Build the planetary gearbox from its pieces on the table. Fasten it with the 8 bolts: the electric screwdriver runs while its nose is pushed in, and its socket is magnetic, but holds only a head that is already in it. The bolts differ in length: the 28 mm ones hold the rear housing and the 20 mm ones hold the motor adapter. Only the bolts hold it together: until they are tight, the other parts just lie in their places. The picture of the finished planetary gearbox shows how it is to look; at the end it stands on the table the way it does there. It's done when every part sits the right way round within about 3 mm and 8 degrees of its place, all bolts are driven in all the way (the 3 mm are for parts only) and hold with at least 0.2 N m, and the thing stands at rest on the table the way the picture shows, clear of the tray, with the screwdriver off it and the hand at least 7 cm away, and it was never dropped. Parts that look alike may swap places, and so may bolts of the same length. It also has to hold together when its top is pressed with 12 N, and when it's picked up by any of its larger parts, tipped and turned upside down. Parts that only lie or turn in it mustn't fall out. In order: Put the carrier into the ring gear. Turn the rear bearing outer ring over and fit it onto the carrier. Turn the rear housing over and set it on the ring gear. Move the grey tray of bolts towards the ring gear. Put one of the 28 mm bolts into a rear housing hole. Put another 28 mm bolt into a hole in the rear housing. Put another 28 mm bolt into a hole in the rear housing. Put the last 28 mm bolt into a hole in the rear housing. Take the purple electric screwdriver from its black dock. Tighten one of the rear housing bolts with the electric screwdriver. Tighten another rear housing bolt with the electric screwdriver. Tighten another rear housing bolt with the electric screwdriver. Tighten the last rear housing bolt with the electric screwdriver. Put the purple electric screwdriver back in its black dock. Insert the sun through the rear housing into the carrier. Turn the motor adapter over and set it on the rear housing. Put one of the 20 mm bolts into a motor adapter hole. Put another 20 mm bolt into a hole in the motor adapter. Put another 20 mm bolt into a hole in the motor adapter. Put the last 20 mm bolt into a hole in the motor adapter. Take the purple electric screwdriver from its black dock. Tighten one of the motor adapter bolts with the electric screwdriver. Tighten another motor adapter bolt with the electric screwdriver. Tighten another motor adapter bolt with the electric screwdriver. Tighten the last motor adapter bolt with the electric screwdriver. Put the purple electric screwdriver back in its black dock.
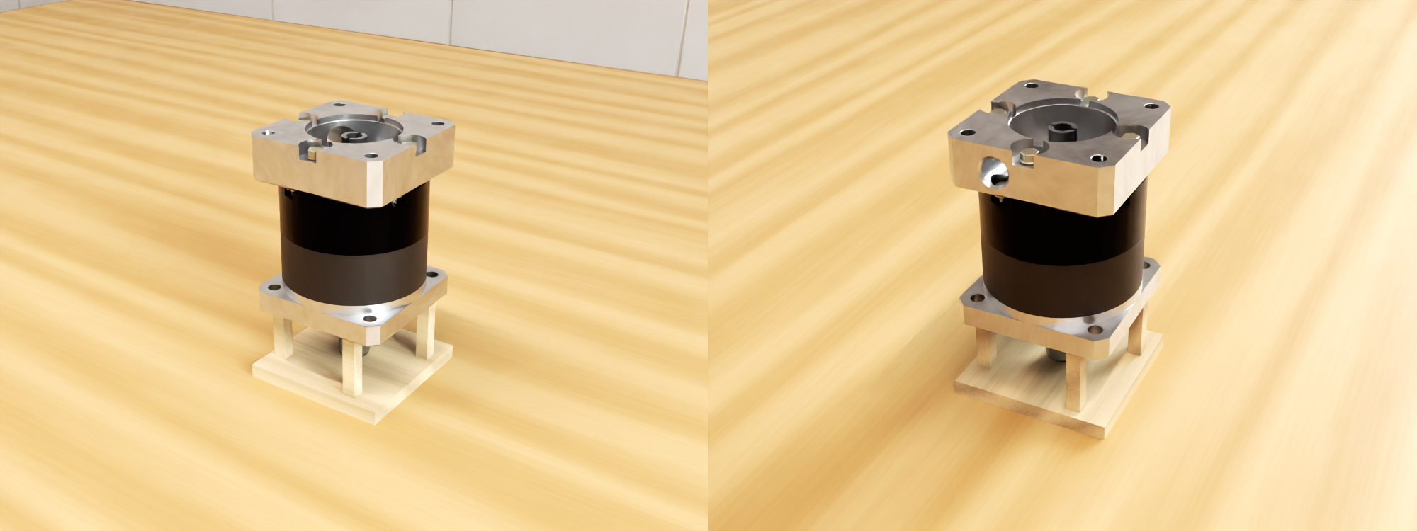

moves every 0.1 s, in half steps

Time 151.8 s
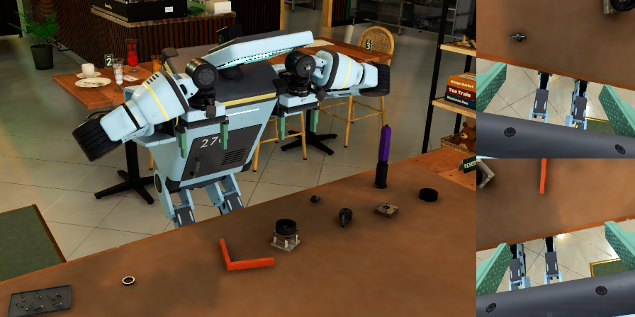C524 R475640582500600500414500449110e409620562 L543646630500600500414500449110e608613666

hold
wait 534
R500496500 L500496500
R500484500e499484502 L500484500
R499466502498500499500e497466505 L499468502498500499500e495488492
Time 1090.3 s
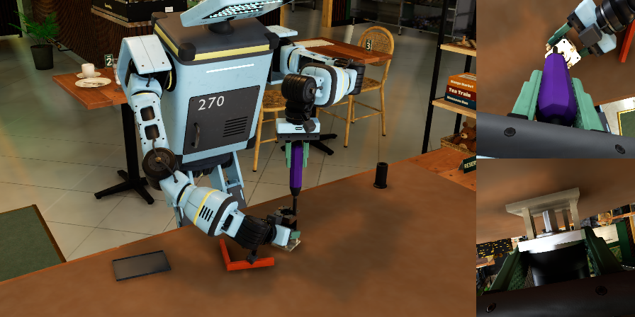C524 R534705587551543574418500557060e444653585 L537650582500600498400500499032e581605645

hold
hold
hold
hold
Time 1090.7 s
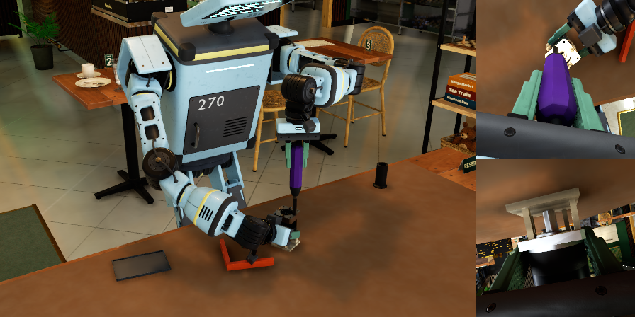C524 R534705587551543574418500557060e444653585 L537650582500600498400500499032e581605645

hold
hold
L500510500
hold
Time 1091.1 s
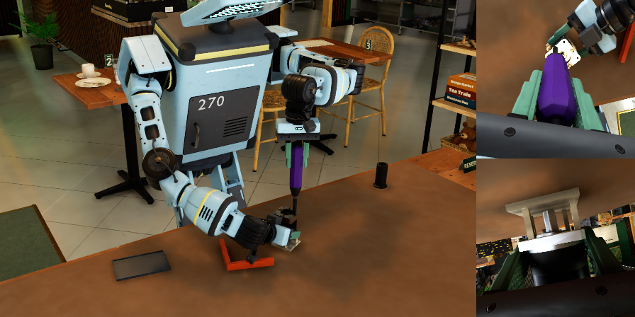C524 R534705587551543574418500557060e444653585 L537650582500600498400500498032e581605645

hold
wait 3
L498510499
hold
hold
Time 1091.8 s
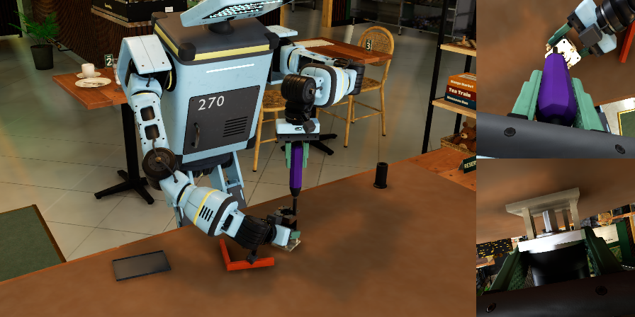C524 R534705587552543574418500557060e444653585 L537650582501600498400501499032e581605645

hold
hold
hold
hold
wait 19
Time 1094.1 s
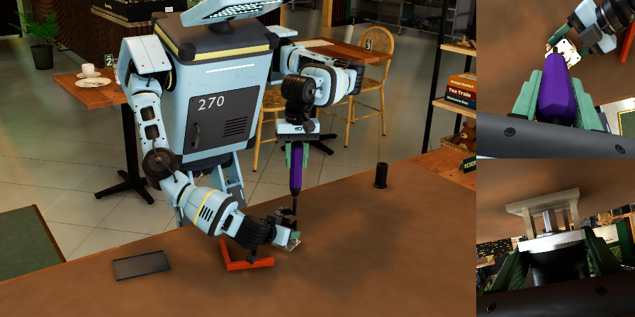C524 R534705587552543574418500557060e444653585 L537650582501600498400501499032e581605645

hold
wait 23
L500508500
L500506500
L500502500
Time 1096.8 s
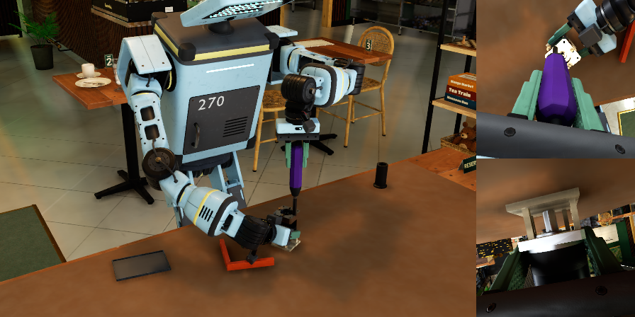C524 R534705587552543574418500557060e444653585 L537650582501600498400501499032e581605645

L498496499
L497490501
L496484502
L491476504
